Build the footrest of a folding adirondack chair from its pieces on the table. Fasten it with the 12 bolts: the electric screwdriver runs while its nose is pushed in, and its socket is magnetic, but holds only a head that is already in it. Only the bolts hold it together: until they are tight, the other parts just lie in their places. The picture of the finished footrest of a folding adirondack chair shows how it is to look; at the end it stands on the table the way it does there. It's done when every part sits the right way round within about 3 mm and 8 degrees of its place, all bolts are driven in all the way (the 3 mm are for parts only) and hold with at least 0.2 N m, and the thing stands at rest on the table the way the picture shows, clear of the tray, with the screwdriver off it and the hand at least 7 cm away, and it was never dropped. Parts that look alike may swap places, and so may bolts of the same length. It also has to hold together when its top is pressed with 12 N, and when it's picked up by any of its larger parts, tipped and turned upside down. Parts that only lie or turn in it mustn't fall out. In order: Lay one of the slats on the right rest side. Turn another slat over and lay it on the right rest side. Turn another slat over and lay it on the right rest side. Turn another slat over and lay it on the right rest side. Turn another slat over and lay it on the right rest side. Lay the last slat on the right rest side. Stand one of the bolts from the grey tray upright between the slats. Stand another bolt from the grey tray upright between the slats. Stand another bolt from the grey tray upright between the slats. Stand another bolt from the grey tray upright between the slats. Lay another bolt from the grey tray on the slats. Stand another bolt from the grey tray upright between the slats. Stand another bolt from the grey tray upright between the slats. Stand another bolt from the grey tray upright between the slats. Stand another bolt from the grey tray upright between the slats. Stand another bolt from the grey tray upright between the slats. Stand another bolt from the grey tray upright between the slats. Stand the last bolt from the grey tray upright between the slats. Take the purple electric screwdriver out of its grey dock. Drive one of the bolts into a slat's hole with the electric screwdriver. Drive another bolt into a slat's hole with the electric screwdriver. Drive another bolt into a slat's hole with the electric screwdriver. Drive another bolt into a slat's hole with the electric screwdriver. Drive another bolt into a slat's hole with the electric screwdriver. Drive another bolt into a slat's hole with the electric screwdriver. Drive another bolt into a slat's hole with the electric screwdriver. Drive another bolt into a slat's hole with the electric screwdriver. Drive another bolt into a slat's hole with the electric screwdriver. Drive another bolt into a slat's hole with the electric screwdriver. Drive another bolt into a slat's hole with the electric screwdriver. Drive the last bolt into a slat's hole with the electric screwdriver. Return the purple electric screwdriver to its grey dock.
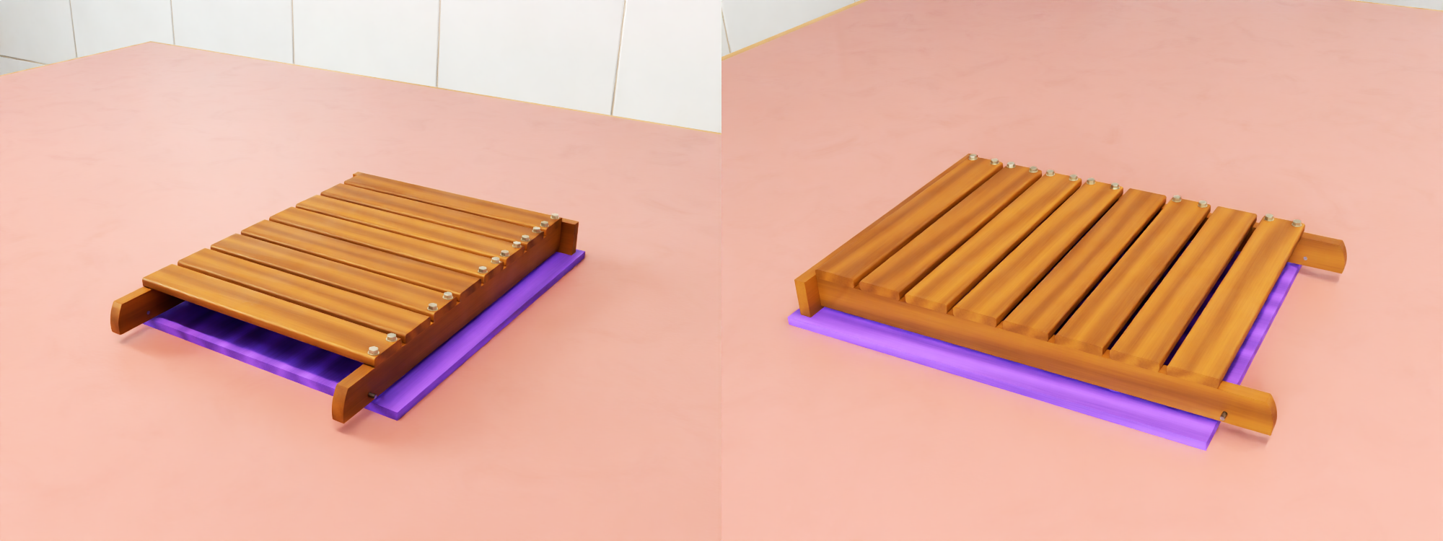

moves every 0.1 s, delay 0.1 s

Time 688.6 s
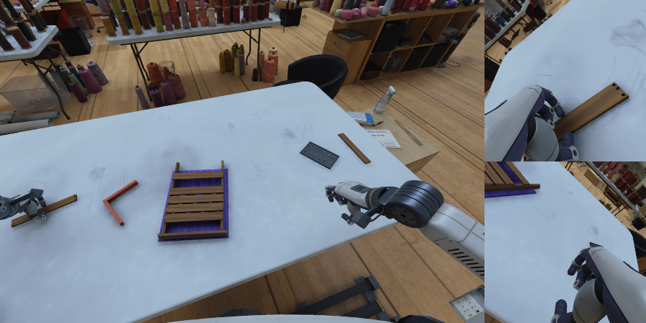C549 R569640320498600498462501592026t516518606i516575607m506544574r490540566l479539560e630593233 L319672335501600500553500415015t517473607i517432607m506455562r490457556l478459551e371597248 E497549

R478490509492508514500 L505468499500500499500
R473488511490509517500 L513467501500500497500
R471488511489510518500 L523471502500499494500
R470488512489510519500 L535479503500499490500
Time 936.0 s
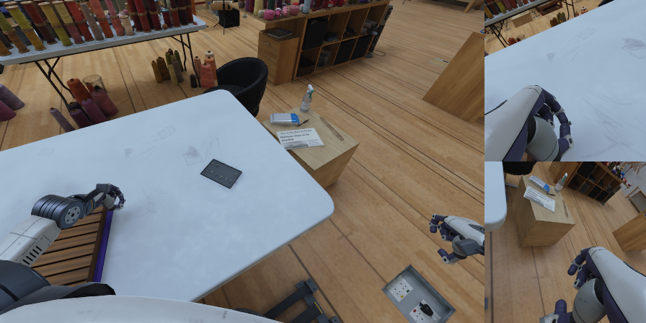C549 R628641296500600500521500598027t516518607i516576607m506544575r490540566l479539559e619601191 L390660334534593512540497409000t518459606i519447607m507455563r490457556l478458551e374595224 E512549

L446499474503505495500t501495498i501506496e502492479
L447499472503505494500e513512481
L448500472503506494500i501504499
L451500474503507494500
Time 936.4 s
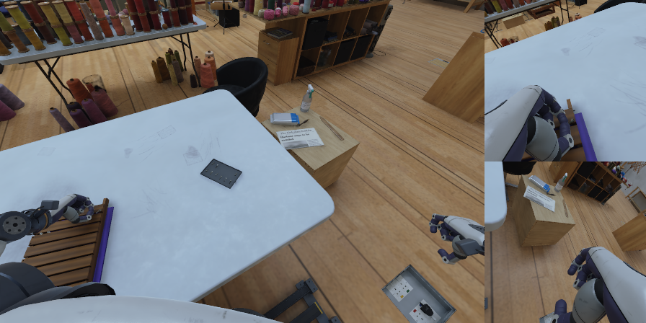C549 R628640296500600500521500598027t516518607i516576607m506544575r490540566l479539559e619601191 L371659325541590513535498406000t518458605i519448606m507455563r490457556l478458551e375593218 E512549

L512500507499499501500e497497501
L532500517498496504500t500494497i500504498
Li500505498
hold
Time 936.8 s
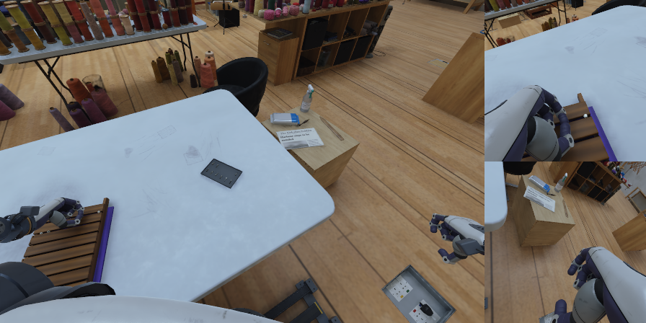C550 R628640296500600500521500598027t516518607i516576607m506544575r490540566l479539559e619600190 L369659324542590513534498406000t518458606i519448607m507455563r490457556l478458551e375594218 E512549

hold
Li501505497
hold
L501500501
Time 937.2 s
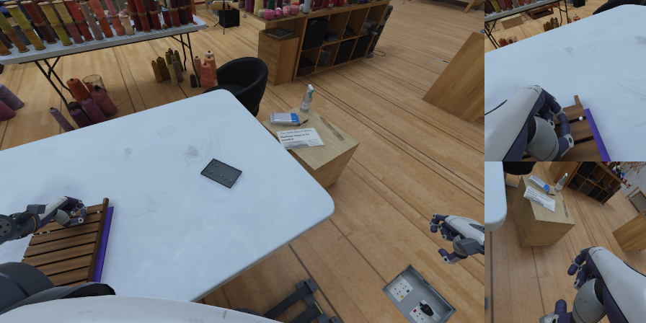C549 R628640296500600500521500598027t516518607i516576607m506544575r490540566l479539559e619601191 L369659324542590513534498406000t518458606i519449607m507455563r490457556l478458551e376594218 E512549

hold
hold
hold
hold
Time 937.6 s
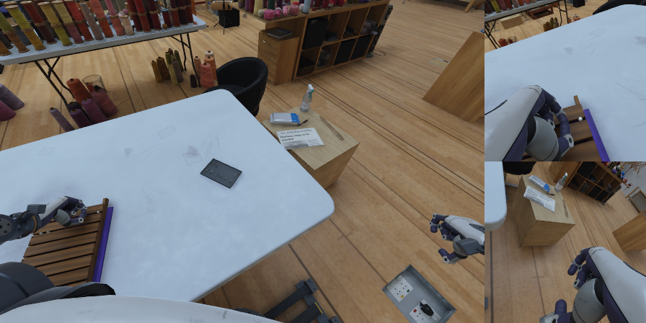C549 R628640296500600500521500598027t516518607i516576607m506544575r490540566l479539559e619600191 L369659324542590513534498406000t518458606i519449607m507455563r490457556l478458551e375594218 E512549

hold
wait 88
L501500500t501495497i501503498
L508500503500498500500t501494497i501505498
L517501507499496501500
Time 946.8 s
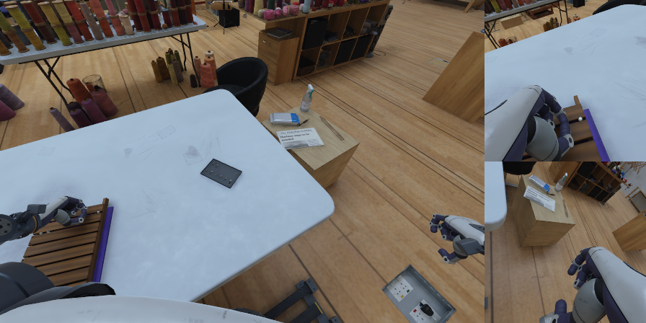C549 R628640296500600500521500598027t516518607i516576607m506544575r490540566l479539559e619601191 L370659325541590513535498406000t518458606i520449607m507455563r490457556l478458551e375594218 E512549

L532502513497494503500t500496497i500502498m500500502r500501502l501500501
L543502517496493504500t500502499i500497500m500501507r500501503l501501503e506514509
L551500520496491505500t500505500i499494500m500502507r500502508l501502507
L553499522496490505500t500506501i499493501m500501509r500501505l500502504
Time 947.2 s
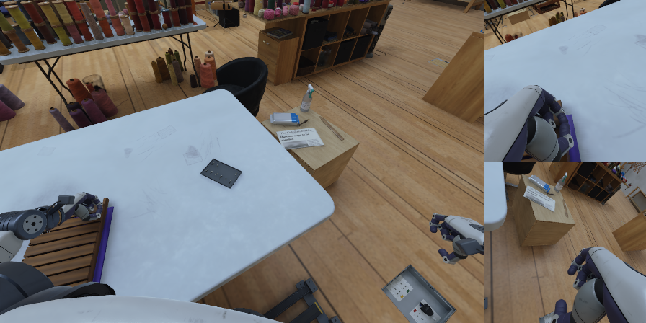C549 R628640296500600500521500598027t516518607i516576607m506544575r490540566l479539559e619601191 L383660329537592512542495409000t518459606i519447607m507456567r490458558l478459553e375595220 E512549

L553498523496489506500t500505501
L553499525496489506500t499504500i499496500m500500502r500500502l500500502
L552500526496489506500t500503500m500499501
L552501525496490506500r500500502
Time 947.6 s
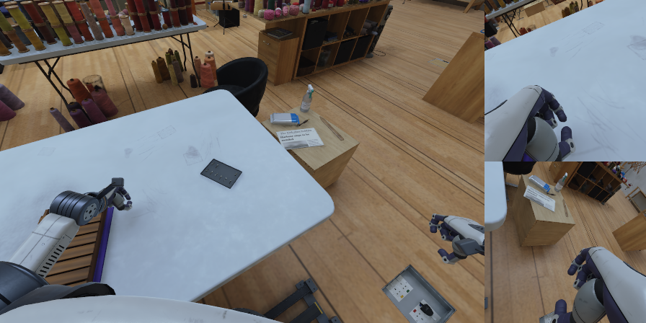C549 R628640296500600500521500598027t516518607i516576607m506544575r490540566l479539559e619601191 L406660340527596512556494418003t517466606i518440608m507457574r490459564l478461558e388616232 E512549

L553503524496490505500i500499500r500500502l501500501
L554503523496490505500t500501500i500499500l501500501
L553503522496490505500r500501501
L554502523496490506500
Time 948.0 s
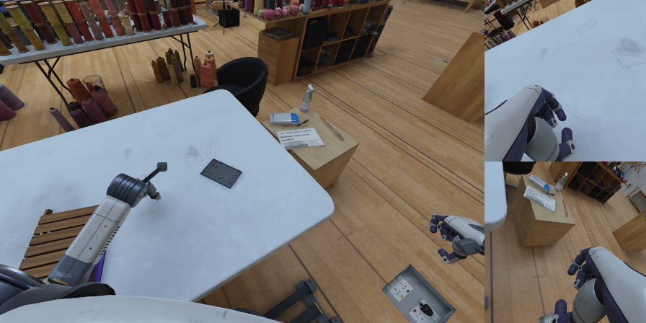C549 R628640296500600500521500598027t516518607i516576607m506544575r490540566l479539559e619601191 L427661349519598510568494427005t518467607i518439608m507456574r490459566l479461559e404628249 E512549

L553502523496490506500
L553502523496490505500
L553502523496490505500e551506545
L552501523496490505500
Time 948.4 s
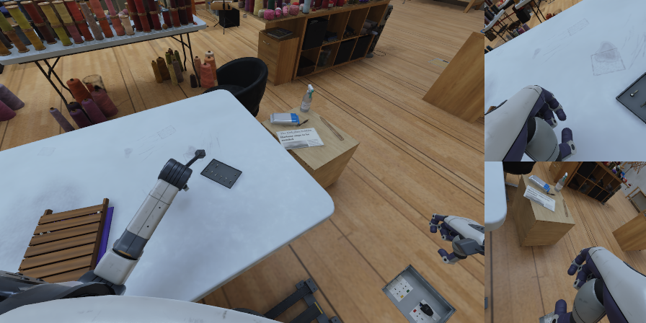C549 R628640296500600500521500598027t516518607i516576607m506544575r490540566l479539559e619601191 L447662358510599506578496437005t518467607i518439608m507456574r490460566l479461559e424634267 E512549

L550500522496490505500
L545500519496491505500
L537500515497493504500
L529500512498495503500
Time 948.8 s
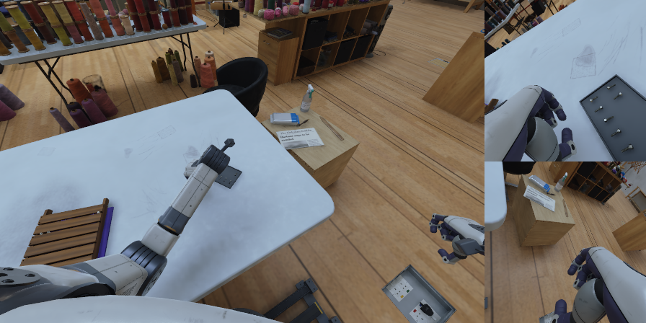C549 R628640296500600500521500598027t516518607i516576607m506544575r490540566l479539559e619601191 L463662365504600502584498446005t518467607i518439608m507456574r490460566l479461559e439632278 E512549

R499500500 L520501508499496502500
L513501506499497501500
L508501503
L505500502
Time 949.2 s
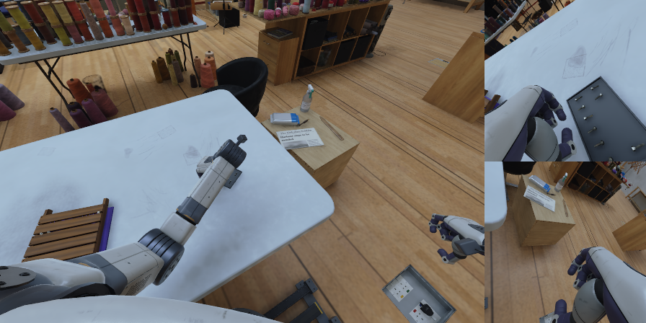C549 R628641296500600500521500598027t516518607i516576607m506544575r490540566l479539559e619601191 L470663368501600500587499451005t518467607i518439608m507456574r490460566l479461559e449630284 E512549

L503500501500500500500
hold
hold
hold
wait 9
